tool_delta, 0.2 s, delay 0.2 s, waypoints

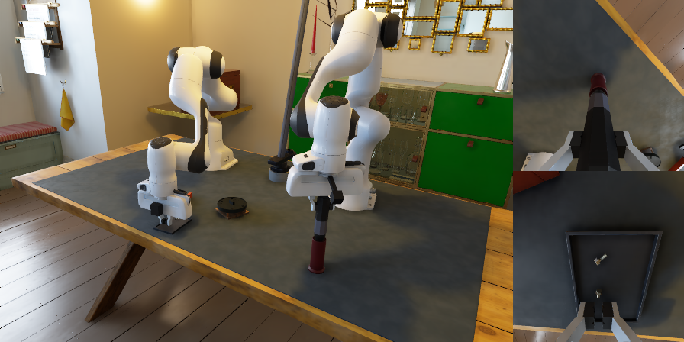R -295 611 1119, 0 100 0, 90 0 -44, 8. L 190 431 894, -1 100 0, -99 -1 -12, 32. Camera 633, 1 35 94, 100 -3 0

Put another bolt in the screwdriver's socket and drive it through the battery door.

R500500502500500500501 L500499500501500500468
